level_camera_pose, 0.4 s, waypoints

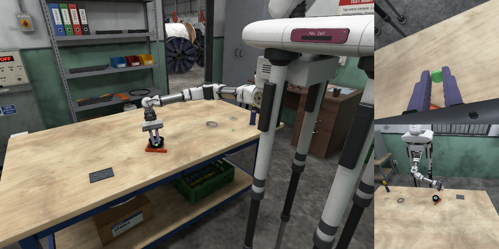R -184 573 1011, 21 84 -50, -92 -1 -39, 18. Base. Camera 678, -1 42 91, 100 2 0
R454643503521584450408499461018 B500500500

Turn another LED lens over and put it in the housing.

R450642519516597481424500434000
